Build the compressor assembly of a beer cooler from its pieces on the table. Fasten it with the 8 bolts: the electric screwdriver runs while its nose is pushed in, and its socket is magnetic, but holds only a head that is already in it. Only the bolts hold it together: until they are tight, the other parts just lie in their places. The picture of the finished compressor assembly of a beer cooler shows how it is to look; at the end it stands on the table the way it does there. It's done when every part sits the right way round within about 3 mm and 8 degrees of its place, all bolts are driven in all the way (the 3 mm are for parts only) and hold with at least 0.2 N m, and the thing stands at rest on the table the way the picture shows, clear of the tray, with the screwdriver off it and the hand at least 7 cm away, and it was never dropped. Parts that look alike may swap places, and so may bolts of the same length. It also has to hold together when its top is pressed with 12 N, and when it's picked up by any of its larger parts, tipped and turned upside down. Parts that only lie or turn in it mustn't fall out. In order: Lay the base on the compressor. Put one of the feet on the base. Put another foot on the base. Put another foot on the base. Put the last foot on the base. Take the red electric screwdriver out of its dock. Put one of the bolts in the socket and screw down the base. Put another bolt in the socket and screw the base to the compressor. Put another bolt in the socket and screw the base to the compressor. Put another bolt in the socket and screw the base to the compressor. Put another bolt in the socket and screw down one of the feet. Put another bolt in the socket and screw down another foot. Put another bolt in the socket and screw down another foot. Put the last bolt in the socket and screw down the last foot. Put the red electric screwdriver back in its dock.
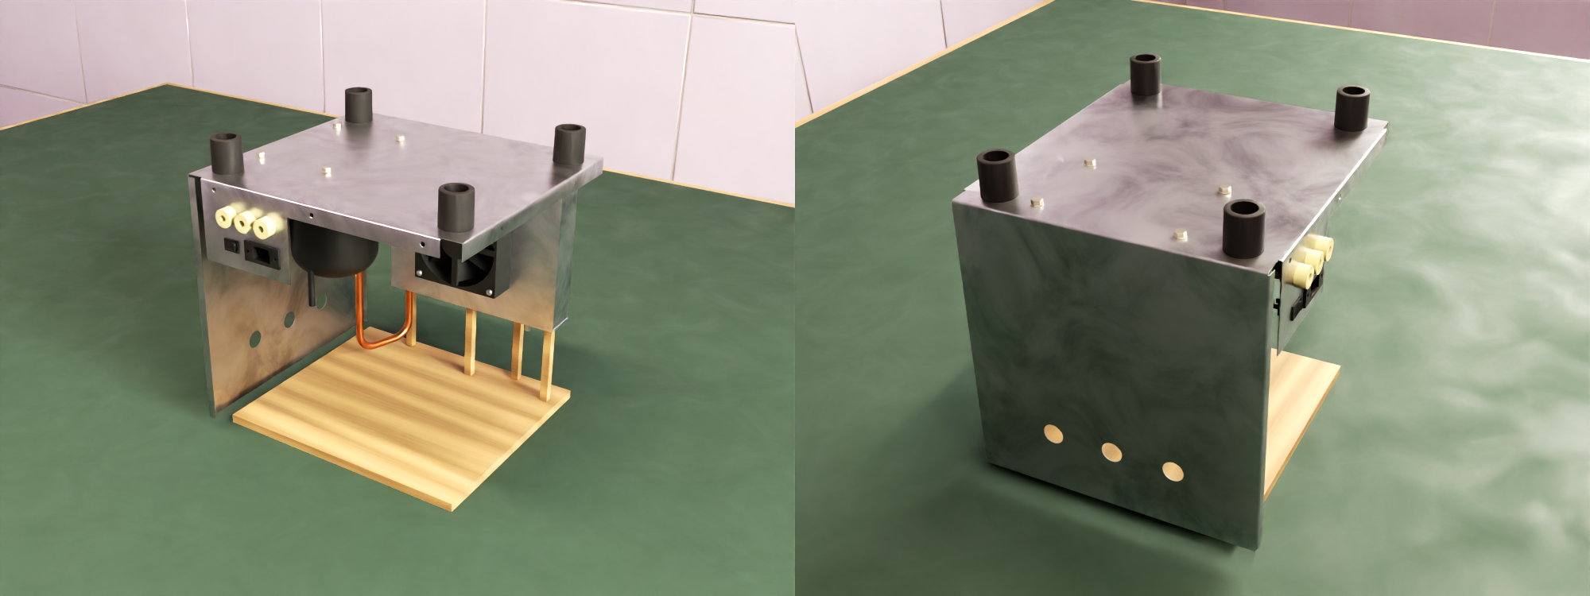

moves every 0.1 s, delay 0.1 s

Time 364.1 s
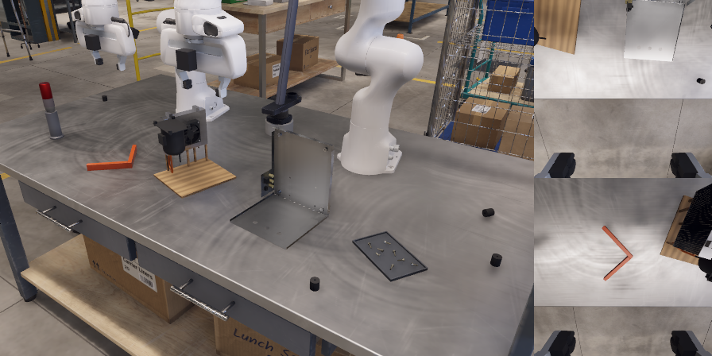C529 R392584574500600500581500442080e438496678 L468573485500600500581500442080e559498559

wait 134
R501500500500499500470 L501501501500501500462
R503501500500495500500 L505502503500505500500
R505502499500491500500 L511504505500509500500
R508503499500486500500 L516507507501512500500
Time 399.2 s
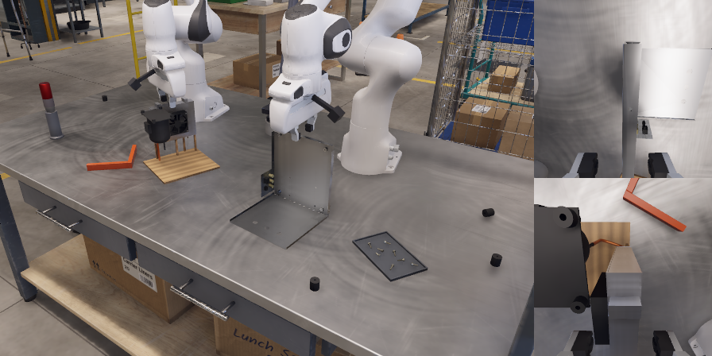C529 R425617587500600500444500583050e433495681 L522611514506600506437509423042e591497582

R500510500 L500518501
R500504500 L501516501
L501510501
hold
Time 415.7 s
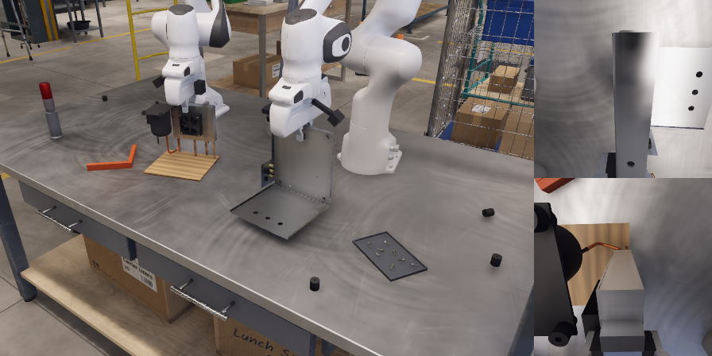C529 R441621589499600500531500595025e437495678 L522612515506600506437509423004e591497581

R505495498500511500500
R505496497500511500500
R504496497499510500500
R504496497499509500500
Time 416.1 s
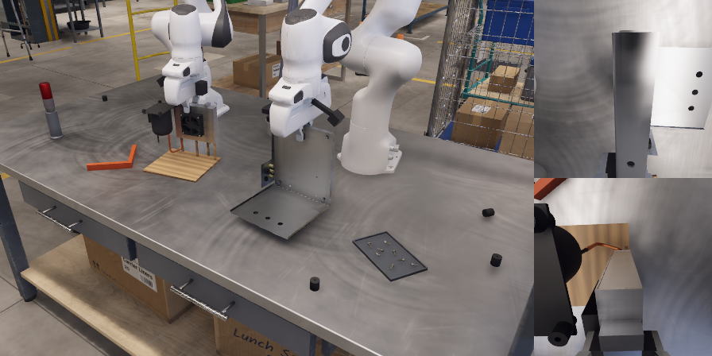C529 R443621588499600500542500591026e438496678 L522612515506600506437509423004e591497581

R504497498500508500500
R503498498
R502500499
hold
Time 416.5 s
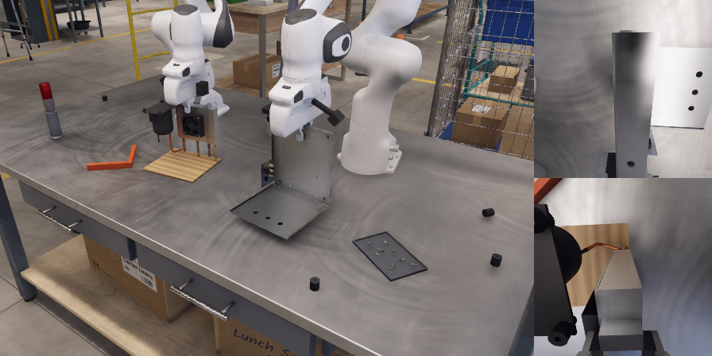C529 R444621588499600500548500588026e438496677 L522612515506600506437509423004e591497581

R501500499500503500534
hold
hold
R501501500500502500500
hold
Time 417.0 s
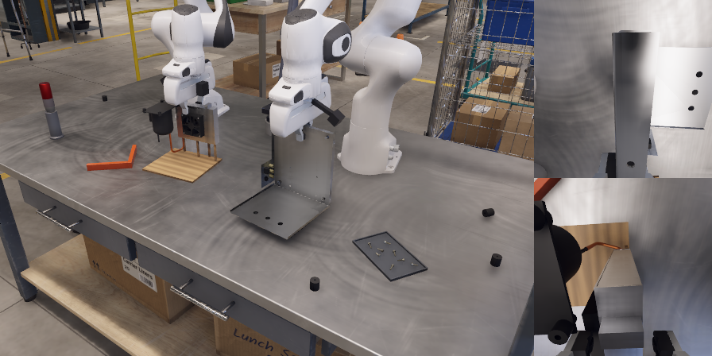C529 R444621587499600500549500587057e438496677 L522612515506600506437509423004e591497581

R500500500
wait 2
R500497500
R500487500
R499476498500501500500
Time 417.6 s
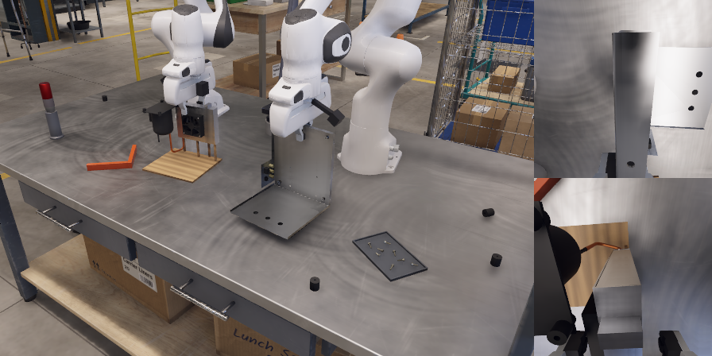C529 R444621587499600500550500587060e438496677 L522612515506600506437509423004e591497581

R495470495500505500500
R489471492500509500500
R482476488500514499500
R478483485500517499500
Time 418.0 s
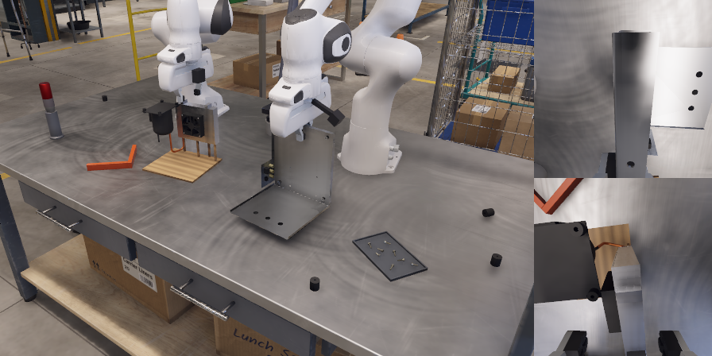C529 R442609585499600500556501583060e440496686 L522612515506600506437509423004e591497581

R478486483500518500500
R479486483500517501500
R479486484500517500500
R481487485500515500500
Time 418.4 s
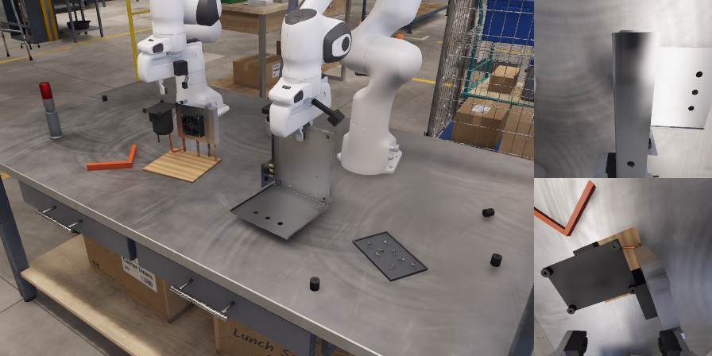C529 R432602579500600500575500566060e440496684 L522612515506600506437509423004e591497581

R485490489500512500500
R490493493500508500500
R495496496
hold
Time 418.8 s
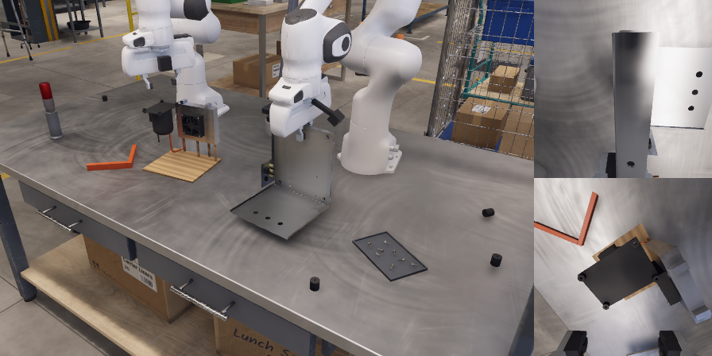C529 R426598574500600500586500551060e439496681 L522612515506600506437509423004e591497581

hold
hold
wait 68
L500494500
L499484500
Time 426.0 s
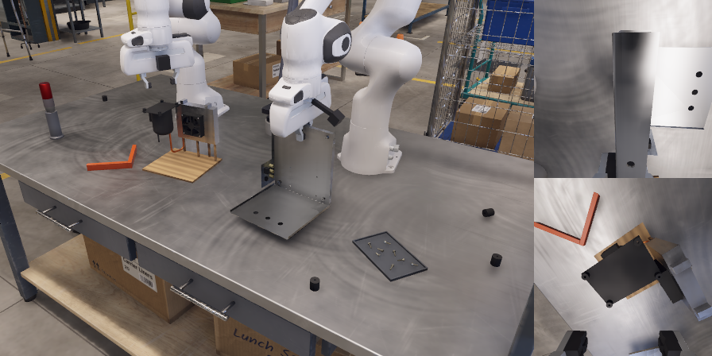C529 R425597574500600500586500550060e439496681 L522612515506600506437509423004e591497581

L495479498500496501500
L489482496500490500500
L485488494501485500500
L482490492501483500500
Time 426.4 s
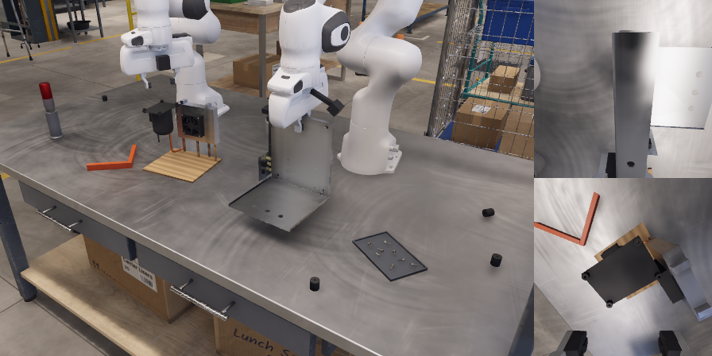C529 R425597574500600500586500550060e439496681 L520606514506600507443509419004e593498583

L481492492501482500500
L479492493501482501500
L478492493501482501500
L478492493502482501500
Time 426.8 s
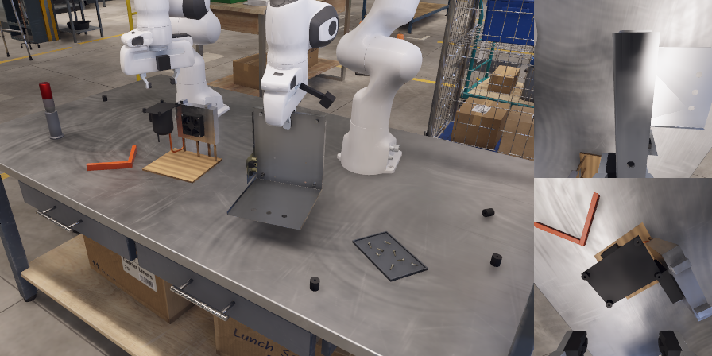C529 R425597574500600500586500550060e439496681 L512602511504599510467511406004e586496579

L477493494503482500500
L475494494503483500500
L473494494503483501500
L473494495504483502500
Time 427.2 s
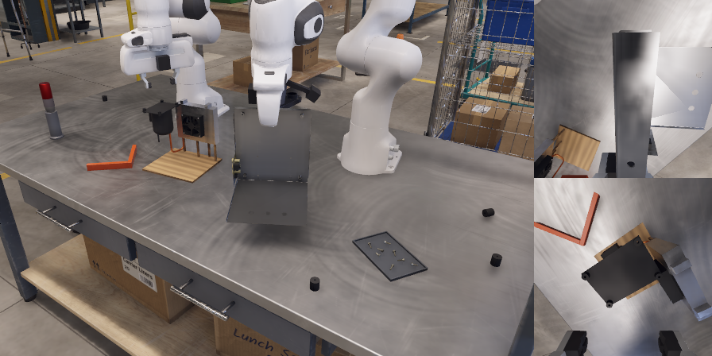C529 R425597574500600500586500550060e439496681 L502600508501599515494515401004e579495574

L473493496505483502500
L472494497506483502500
L471494497506483502500
L470495497506483503500
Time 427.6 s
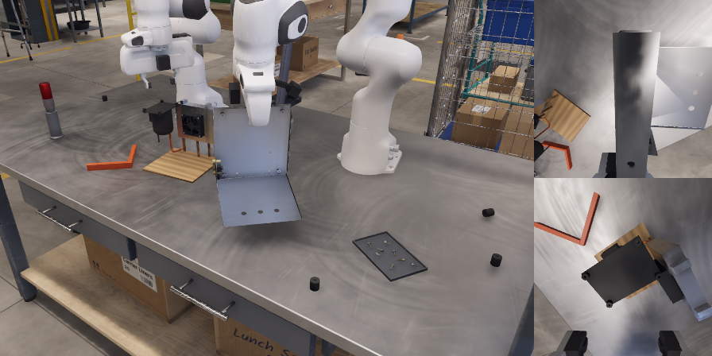C529 R425597574500600500586500550060e439496681 L490597507495597523520523405004e572495569

L470495497507484504500
L469496498508484504500
L469497499508485505500
L468497500508485506500
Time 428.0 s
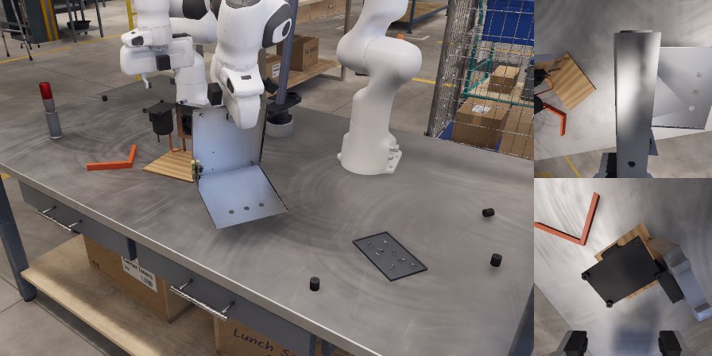C529 R425597574500600500586500550060e439496681 L477596506484594531542535416004e565496563

L468497501509486508500
L468498502509486509500
L469499502509487509500
L469499503510488510500
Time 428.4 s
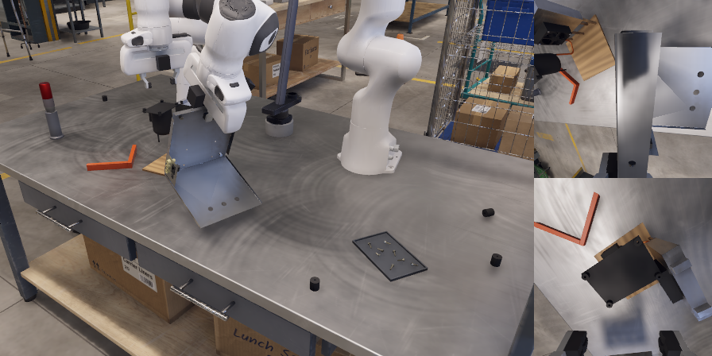C529 R425597574500600500586500550060e439496681 L463595507468587538555550433003e559498559

L470500504510489511500
L472500504510489512500
L473501505510490513500
L474502505510491514500
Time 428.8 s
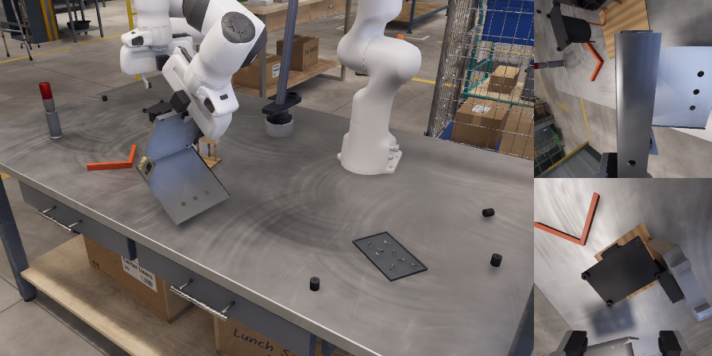C529 R425597574500600500586500550060e439496681 L450596509449574543556567451003e553500556

L475503506510492515500
L478503506510493515500
L480503507509494516500
L481503507509495517500
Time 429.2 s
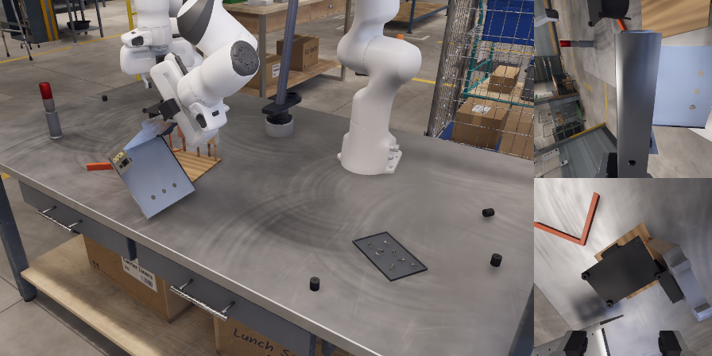C529 R425597574500600500586500550060e439496681 L439597512430556545546583469003e548502553

L482503509510496517500
L484504509510496516500
L486504511509497517500
L489505510509498518500
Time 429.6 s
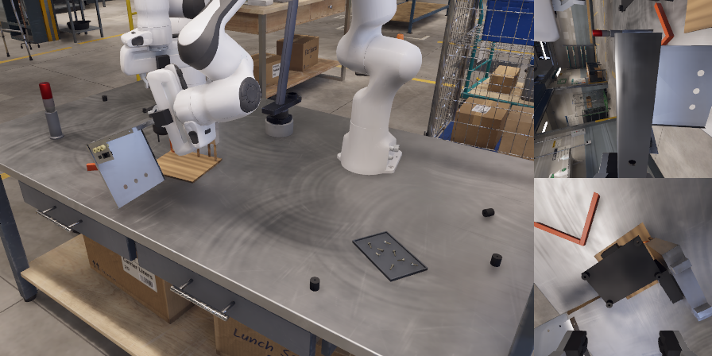C529 R425597574500600500586500550060e439496681 L431599515417531546527595484003e543506549

L491505510509498518500
L492505510508499517500
L494504509507499515500
L496503505506499512500
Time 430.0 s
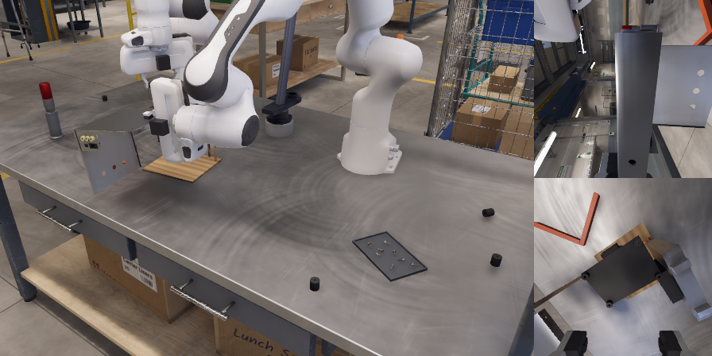C529 R425597574500600500586500550060e439496681 L426601520411505546504600497003e538511543

L498501504504500508500
hold
L500499500
L500499500500500502500
